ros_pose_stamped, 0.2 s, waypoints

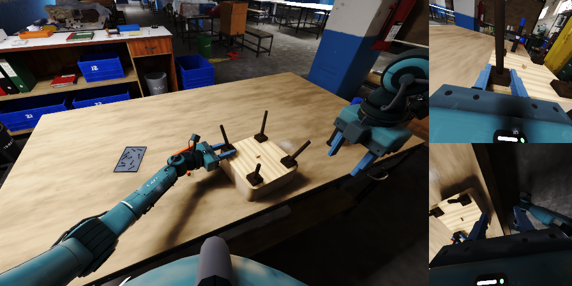R 400 -310 257, 0 0 -100, -94 -34 0, 56. L 607 -55 97, 48 -87 -7, -88 -48 1, 39. Base. Head 0 42. Camera 112 0 572, 74 0 -67, 0 -100 0
right_pose: {position: {x: 0.3997, y: -0.3103, z: 0.2571}, orientation: {x: -0.818, y: 0.576, z: 0.000, w: 0.003}}
right_gripper: {position: 0.0564}
left_pose: {position: {x: 0.6067, y: -0.0553, z: 0.0970}, orientation: {x: 0.633, y: -0.369, z: 0.584, w: 0.350}}
left_gripper: {position: 0.0395}
base: {forward: 0.0000, left: 0.0000, turn_left: 0.000}
head: {pan: 0.001, tilt: 0.735}

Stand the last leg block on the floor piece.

right_pose: {position: {x: 0.4000, y: -0.3105, z: 0.2570}, orientation: {x: -0.818, y: 0.576, z: 0.001, w: 0.003}}
left_pose: {position: {x: 0.6070, y: -0.0563, z: 0.0954}, orientation: {x: 0.634, y: -0.369, z: 0.583, w: 0.350}}
left_gripper: {position: 0.0000}
base: {forward: -0.0001, left: 0.0002, turn_left: 0.000}
head: {pan: -0.001, tilt: 0.735}
